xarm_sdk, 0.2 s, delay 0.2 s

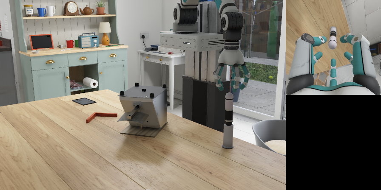R 309 564 265, -1 0 -100, -17 98 0, 70, tips 0 -43 147, 41 -14 147, 25 35 147, -25 35 146, -41 -14 147. Base. Camera 1339 1481 571, -54 -81 -24, -83 56 -2
arm.set_servo_cartesian([308.7, 564.1, 264.6, -180.0, -0.7, -169.9])
arm.set_gripper_position(375)
arm.move_thumb(0.0, -42.8, 146.8)
arm.move_index(41.0, -13.7, 147.0)
arm.move_middle(25.0, 34.9, 146.6)
arm.move_ring(-25.2, 34.7, 146.3)
arm.move_little(-41.2, -13.6, 146.6)
base.move(0.0, 0.0, 0.0)

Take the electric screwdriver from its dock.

arm.set_servo_cartesian([307.8, 563.1, 202.3, -180.5, -0.8, -169.7])
arm.set_gripper_position(337)
arm.move_thumb(0.0, -37.8, 146.8)
arm.move_index(36.5, -11.6, 147.0)
arm.move_middle(22.5, 31.4, 146.6)
arm.move_ring(-23.2, 31.7, 146.3)
arm.move_little(-36.7, -12.1, 146.6)
base.move(-0.2, 0.0, 0.0)
